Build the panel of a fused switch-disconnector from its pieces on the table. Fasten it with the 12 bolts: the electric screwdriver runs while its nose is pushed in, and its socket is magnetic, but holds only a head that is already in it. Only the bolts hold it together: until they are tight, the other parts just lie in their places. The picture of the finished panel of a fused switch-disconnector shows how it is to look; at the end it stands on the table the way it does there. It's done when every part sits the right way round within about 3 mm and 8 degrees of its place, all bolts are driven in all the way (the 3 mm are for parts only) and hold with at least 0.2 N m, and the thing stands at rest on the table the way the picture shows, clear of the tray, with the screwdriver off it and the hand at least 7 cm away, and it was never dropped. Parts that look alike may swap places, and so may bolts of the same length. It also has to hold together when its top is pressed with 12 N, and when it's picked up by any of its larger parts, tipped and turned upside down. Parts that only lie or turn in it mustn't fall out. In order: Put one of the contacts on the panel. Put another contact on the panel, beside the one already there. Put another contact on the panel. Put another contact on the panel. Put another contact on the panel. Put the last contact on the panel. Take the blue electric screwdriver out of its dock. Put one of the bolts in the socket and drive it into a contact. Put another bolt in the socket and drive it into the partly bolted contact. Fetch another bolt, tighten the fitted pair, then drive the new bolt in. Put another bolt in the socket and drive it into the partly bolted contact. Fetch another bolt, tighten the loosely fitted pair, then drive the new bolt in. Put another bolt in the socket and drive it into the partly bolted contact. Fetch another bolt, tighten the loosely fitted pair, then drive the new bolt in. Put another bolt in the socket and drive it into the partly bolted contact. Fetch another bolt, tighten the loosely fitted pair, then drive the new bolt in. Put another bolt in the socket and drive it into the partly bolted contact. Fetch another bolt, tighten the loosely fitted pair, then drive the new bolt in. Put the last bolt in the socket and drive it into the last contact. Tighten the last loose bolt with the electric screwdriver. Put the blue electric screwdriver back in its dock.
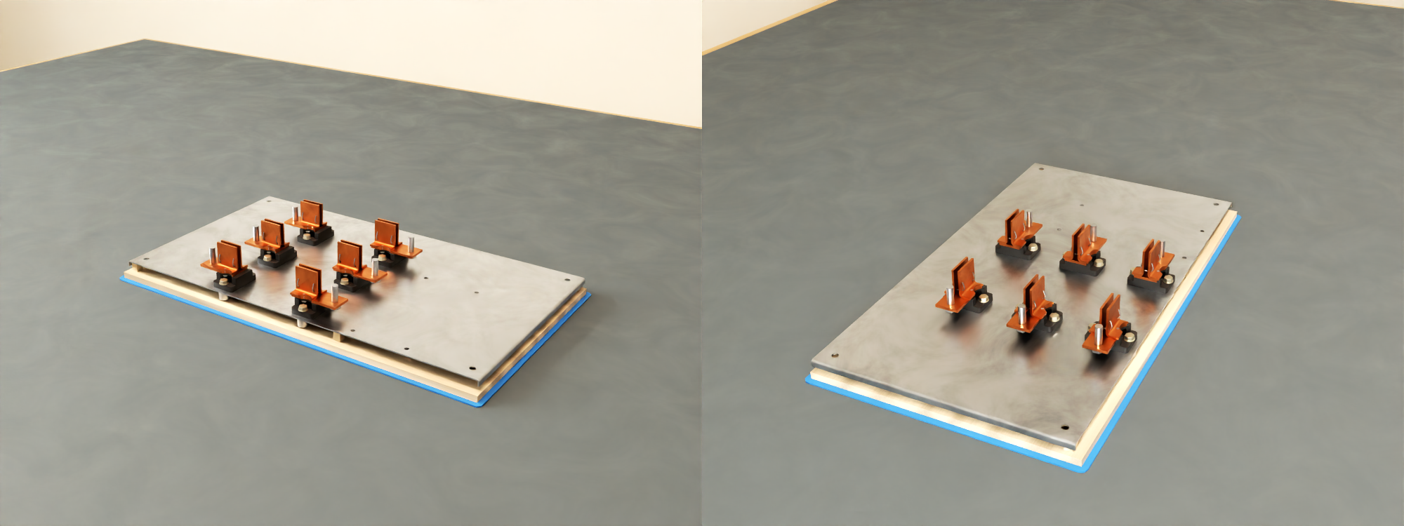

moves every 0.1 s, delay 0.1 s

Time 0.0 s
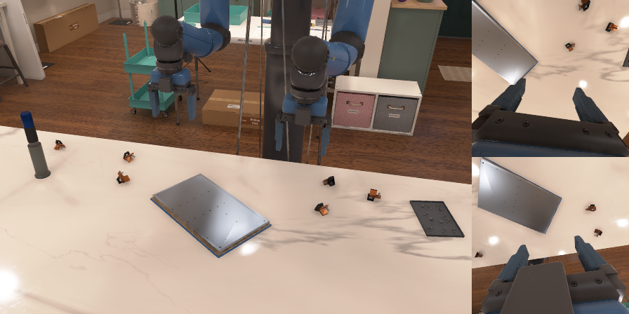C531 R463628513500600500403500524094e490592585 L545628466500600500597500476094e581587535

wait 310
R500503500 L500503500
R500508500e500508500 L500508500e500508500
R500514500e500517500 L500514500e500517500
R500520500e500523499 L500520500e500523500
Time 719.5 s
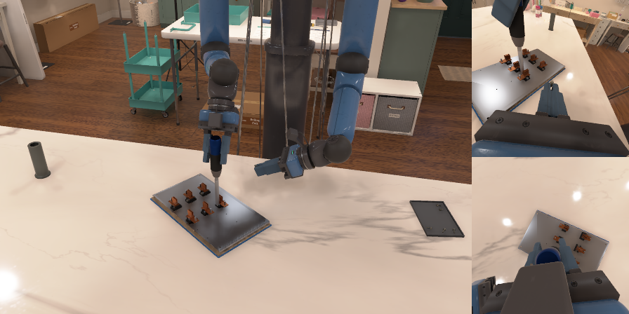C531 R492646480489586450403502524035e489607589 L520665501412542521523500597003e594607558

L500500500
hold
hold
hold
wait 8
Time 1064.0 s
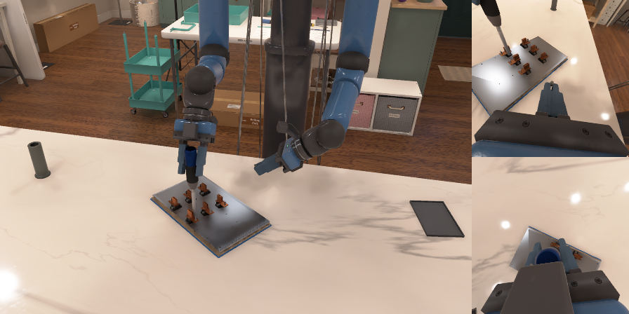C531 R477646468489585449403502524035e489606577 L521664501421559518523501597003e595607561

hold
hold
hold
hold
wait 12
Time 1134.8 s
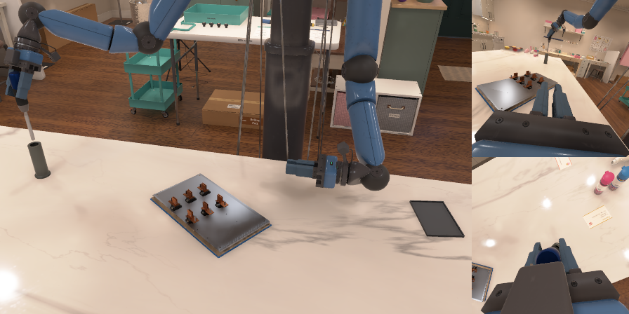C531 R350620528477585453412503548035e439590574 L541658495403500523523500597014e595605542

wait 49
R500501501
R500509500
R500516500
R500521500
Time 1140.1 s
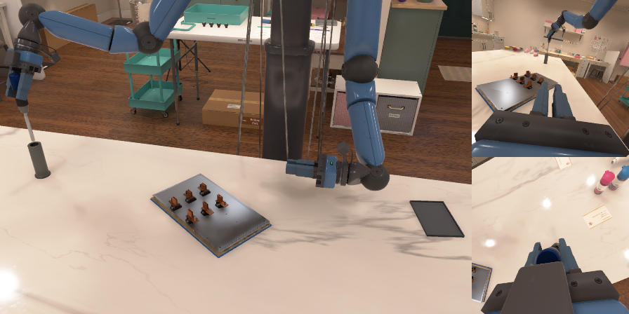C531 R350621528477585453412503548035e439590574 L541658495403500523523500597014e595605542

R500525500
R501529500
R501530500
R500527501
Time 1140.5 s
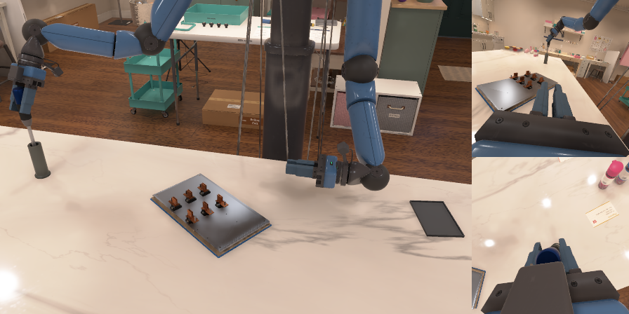C531 R350633527477585453412503548035e441592574 L541658495403500523523500597014e595605542

R500521502
R500515502
R501511501
R501508500
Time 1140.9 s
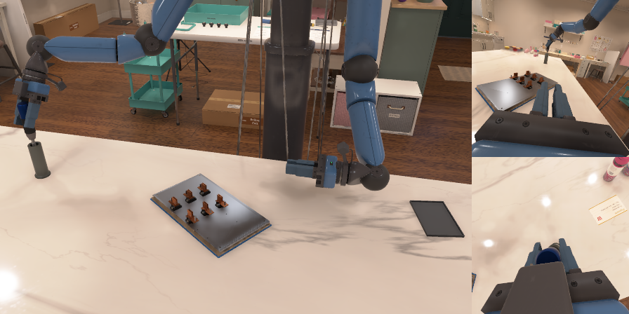C531 R349644528477585453412503548035e441592574 L541658495403500523523500597014e595605542

R501507500
R500505500
R500504500
R500503500
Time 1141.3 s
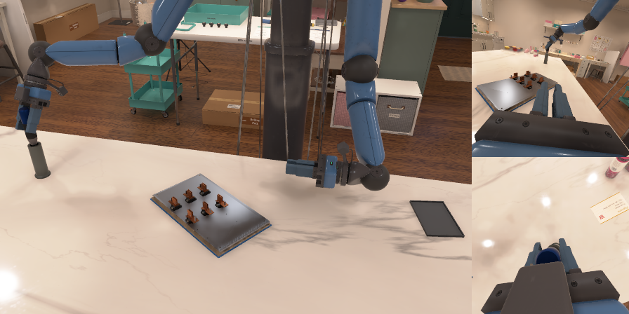C531 R350647528477585453412503548035e441592574 L541658495403500523523500597014e595605542

R501503500
R501503500
R501503500
hold
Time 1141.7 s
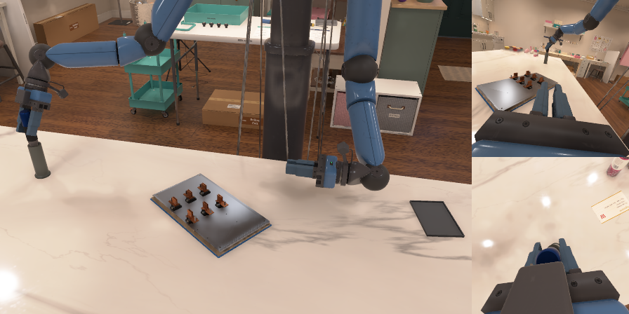C531 R350649527477585453412503548035e441592574 L541658495403500523523500597014e595605542

hold
R500499500
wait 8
R500500500500500501527
hold
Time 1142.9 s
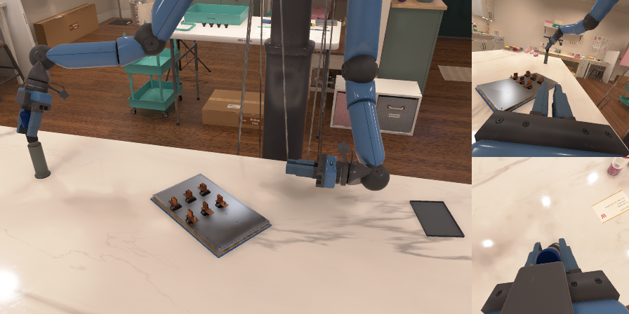C531 R350650527477585453412503548035e441592574 L541658496403500523523500597014e595605542

hold
hold
hold
hold
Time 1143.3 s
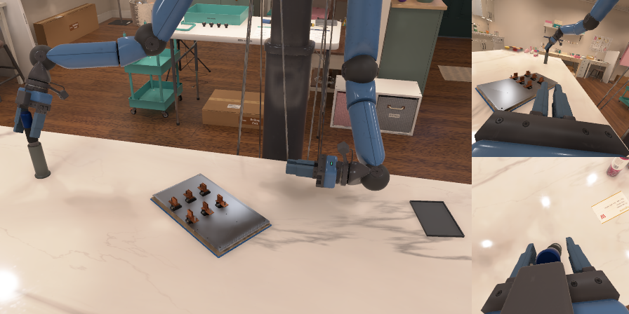C531 R350650527476585453412502548062e441592574 L541658496403500523523500597014e595605542

R500496501
R500488501
R500480501
R500472500
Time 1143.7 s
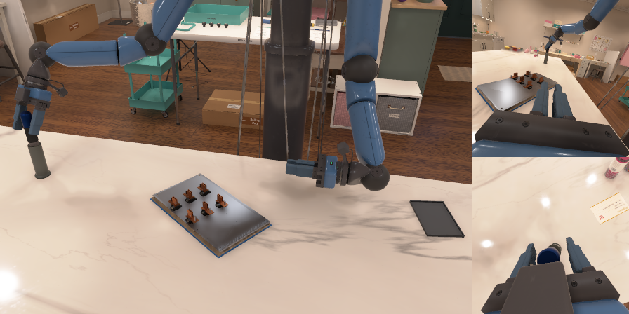C531 R349646528476585453412502548062e441592574 L541658496403500523523500597014e595605542

R500467500
R501466500
R501470500
R500478500
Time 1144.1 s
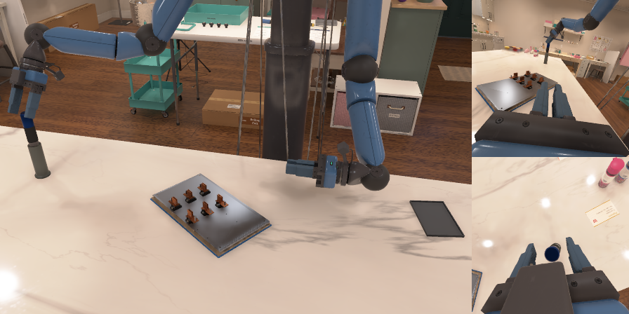C531 R350632528476585453412502548062e441592574 L541658496403500523523500597014e595605542

R500486499
hold
hold
R500500500
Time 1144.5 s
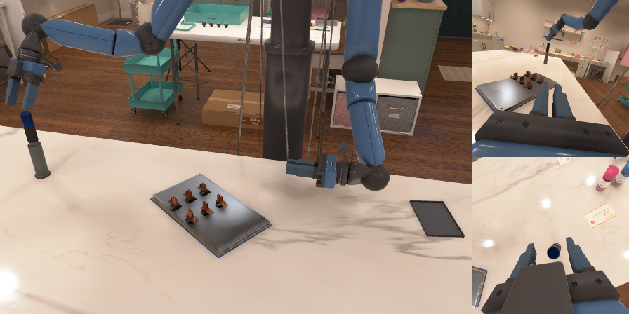C531 R350627527476585453412502548062e440591574 L541658496403500523523500597014e595605542

hold
hold
hold
hold
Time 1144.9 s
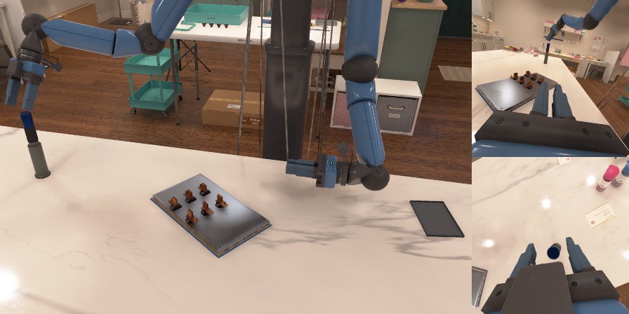C531 R350627527476585453412502548062e440591574 L541658496403500523523500597014e595605542

hold
hold
hold
hold
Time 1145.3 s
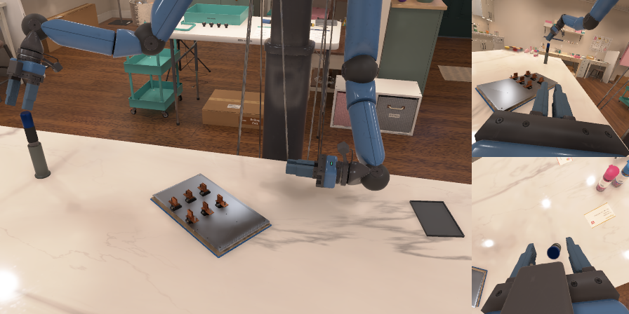C531 R350627527476585453412502548062e440591574 L541658496403500523523500597014e595605542

done
